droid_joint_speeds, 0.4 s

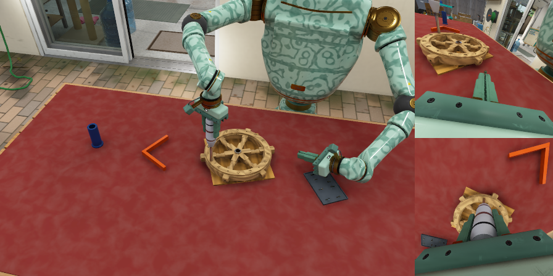R joints 101 31 -101 71 -115 98 -150, 593 -213 189, 0 0 -100, -34 -94 -1, 37. L joints 54 34 -74 63 -63 85 -136, 449 93 55, -28 -92 -27, -96 30 0, 2. Torso joints 309. Base. Camera 1419 131 985, -67 -29 -68, -39 92 -1

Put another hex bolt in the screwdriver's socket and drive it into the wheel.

[-0.01, -0.01, 0.00, -0.01, 0.00, -0.01, 0.00, 0.75, 0.00, 0.00, 0.00, 0.00, 0.00, 0.00, 0.00, 1.00, 0.000, 0.000, 0.000, 0.000]
